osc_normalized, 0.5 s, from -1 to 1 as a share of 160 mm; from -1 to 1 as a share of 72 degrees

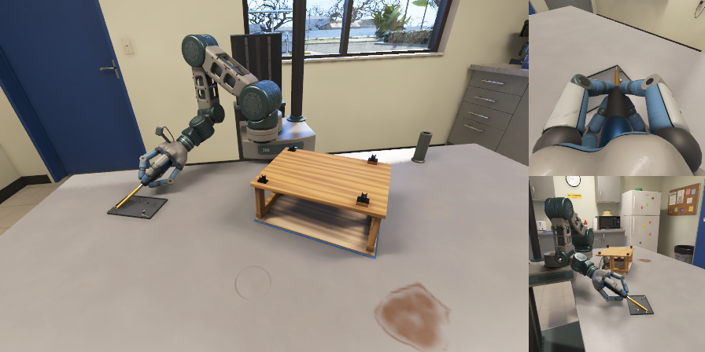R 309 -428 57, 57 -69 -43, -74 -22 -63, 19, tips 0 -19 155, 19 0 155, 0 19 155, -19 0 155. Base. Camera 1024 -125 448, -86 10 -51, 14 99 -4

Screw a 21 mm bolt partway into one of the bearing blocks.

[0.018, -0.033, 0.000, 0.000, 0.000, 0.000, 0.95, 0.000, 0.000, 0.000, 0.000, 0.000, 0.000, 0.000, 0.000, 0.000, 0.000, 0.000, 0.000, 0.000, 0.000, 0.000]
